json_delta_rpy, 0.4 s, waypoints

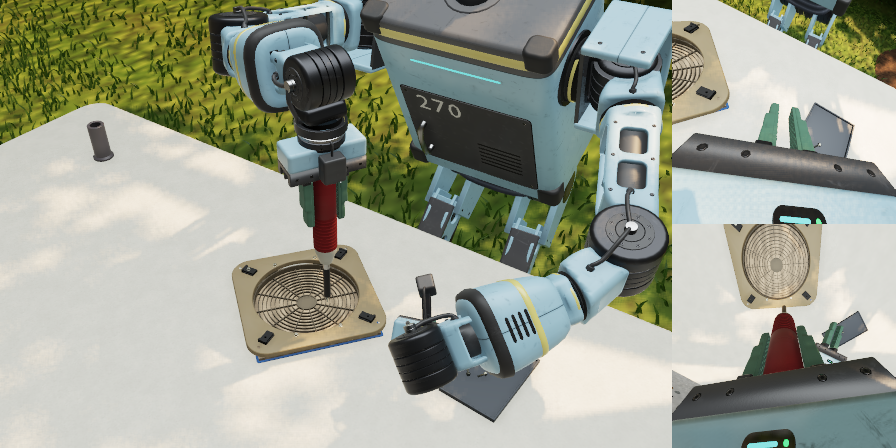R 535 -4 269, 0 -1 -100, -87 49 0, 36. L 466 161 72, -78 -27 -57, -32 95 -1, 16. Base. Camera 1142 477 837, -63 -48 -61, -59 81 -2

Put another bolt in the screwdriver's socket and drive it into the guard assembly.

{"right": {"position": {"x": 59.3, "y": -55.7, "z": -30.0}, "rotation": {"roll": 0.0, "pitch": -0.2, "yaw": 0.0}, "grip": 0.23}, "left": {"position": {"x": -5.6, "y": 33.1, "z": -5.0}, "rotation": {"roll": 7.2, "pitch": -19.5, "yaw": -23.0}, "grip": 0.10}}
